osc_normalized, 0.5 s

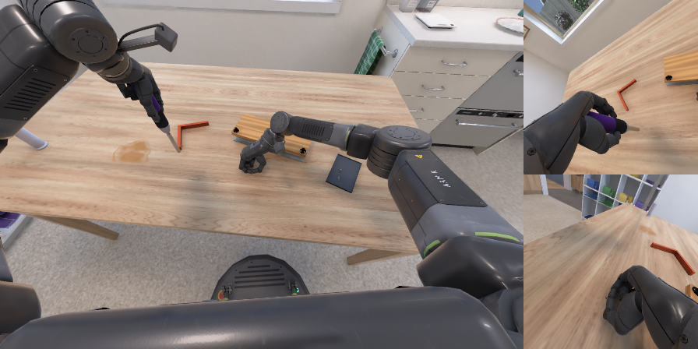R 471 11 -5, -30 5 -95, 8 100 2, 0, tips 18 38 105, 19 51 107, 7 43 69, -10 40 61, -21 39 55. L 483 234 275, -10 5 -99, -97 -24 8, 23, tips 15 -27 124, 23 -65 125, 6 -66 125, -10 -43 56, -22 -42 51. Base. Head -3 53. Camera 107 -3 561, 53 -4 -84, -6 -100 1

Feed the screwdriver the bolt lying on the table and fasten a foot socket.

[0.002, -0.002, 0.095, 0.000, 0.000, 0.000, 1.00, 0.000, 0.000, 0.000, 0.000, -0.008, 0.001, 0.001, 0.007, -0.011, -0.006, 0.011, -0.008, 0.000, 0.000, 0.000, 0.000, 0.000, 0.000, 0.000, 0.000, 0.000, 0.82, 0.000, 0.000, 0.000, 0.000, 0.000, 0.000, 0.000, 0.000, 0.000, 0.000, 0.000, 0.000, 0.000, 0.000, 0.000, 0.000, 0.000, 0.000, 0.000, 0.000]
